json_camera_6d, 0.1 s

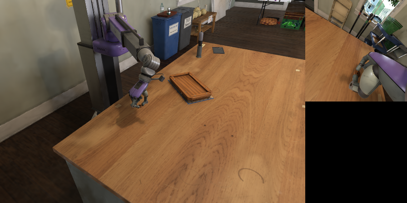R -61 30 1018, 9 83 55, -76 42 -50, 0, tips 18 33 104, 18 63 104, 7 32 70, -8 29 64, -17 31 56. Base. Camera 698, -2 -82 -58
{"arm": {"position": [-0.061, 0.030, 1.018], "rotation": [0.648, 0.366, -0.668, -0.756, 0.418, -0.504], "gripper": 0.000, "thumb": [0.018, 0.033, 0.104], "index": [0.018, 0.063, 0.104], "middle": [0.007, 0.032, 0.070], "ring": [-0.008, 0.029, 0.064], "little": [-0.017, 0.031, 0.056]}, "base": [0.000, 0.000, 0.000]}

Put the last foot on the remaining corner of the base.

{"arm": {"position": [-0.016, 0.007, 1.035], "rotation": [0.649, 0.370, -0.665, -0.755, 0.423, -0.501], "gripper": 0.000, "thumb": [0.018, 0.041, 0.100], "index": [0.019, 0.056, 0.101], "middle": [0.007, 0.032, 0.070], "ring": [-0.008, 0.028, 0.063], "little": [-0.017, 0.031, 0.057]}, "base": [0.000, 0.000, 0.000]}
